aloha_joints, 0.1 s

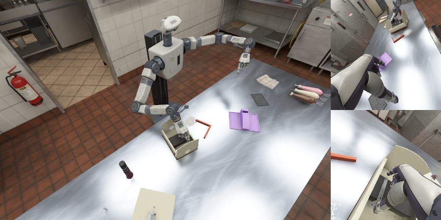R joints 14 52 -3 109 37 -79 39, 542 -427 71, 5 7 -100, 93 -36 3, 66, tips 15 -9 124, 15 102 125, 6 43 74, -10 40 66, -21 39 59. L joints 86 60 -74 78 125 -76 -59, 580 301 229, 4 -17 -98, -25 95 -17, 67, tips 15 9 124, 15 -103 125, 6 -43 74, -10 -40 66, -21 -39 60. Torso joints 605. Base. Camera 903 -958 1075, -47 47 -75, 76 65 -7
[1.507, 1.054, -1.296, 1.368, 2.187, -1.331, -1.022, 0.69, 0.015, 0.009, 0.124, 0.015, -0.103, 0.125, 0.006, -0.043, 0.074, -0.010, -0.040, 0.066, -0.021, -0.039, 0.060, 0.241, 0.915, -0.047, 1.905, 0.653, -1.385, 0.673, 0.69, 0.015, -0.009, 0.124, 0.015, 0.102, 0.125, 0.006, 0.043, 0.074, -0.010, 0.040, 0.066, -0.021, 0.039, 0.059, 0.605, 0.000, 0.000, 0.000]

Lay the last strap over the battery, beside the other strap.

[1.507, 1.054, -1.296, 1.368, 2.187, -1.331, -1.023, 0.70, 0.015, 0.009, 0.125, 0.015, -0.103, 0.125, 0.006, -0.043, 0.074, -0.010, -0.040, 0.066, -0.021, -0.039, 0.059, 0.299, 0.937, -0.040, 1.919, 0.694, -1.449, 0.671, 0.69, 0.015, -0.009, 0.124, 0.015, 0.102, 0.125, 0.006, 0.044, 0.074, -0.010, 0.041, 0.065, -0.021, 0.039, 0.060, 0.605, 0.000, 0.000, 0.000]
